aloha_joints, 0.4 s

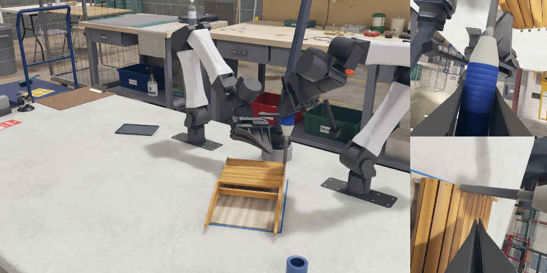R joints 76 -14 146 -9 110 93, 170 74 107, 52 68 -51, 18 50 85, 3. L joints 29 -38 119 69 34 -57, 150 113 222, -16 -86 -49, 98 -19 2, 37. Camera 1151 657 618, -71 -59 -38, -64 77 -2
[0.501, -0.659, 2.085, 1.207, 0.593, -0.997, 0.50, 1.330, -0.236, 2.545, -0.160, 1.925, 1.630, 0.03]

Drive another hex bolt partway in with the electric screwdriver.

[0.501, -0.659, 2.085, 1.207, 0.593, -0.997, 0.36, 1.330, -0.236, 2.545, -0.160, 1.925, 1.630, 0.03]
